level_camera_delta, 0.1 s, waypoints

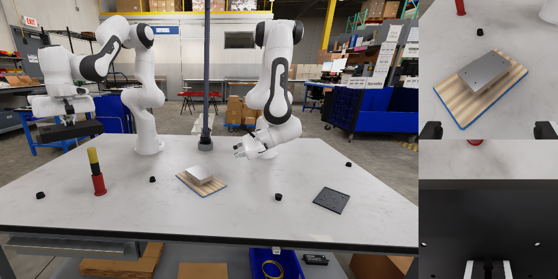R -570 203 760, 0 100 0, -73 0 -69, 5. L 123 336 786, -90 42 5, 6 0 100, 80. Camera 487, 0 34 94, 100 -1 0

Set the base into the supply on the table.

R530490493500491500495 L500500500
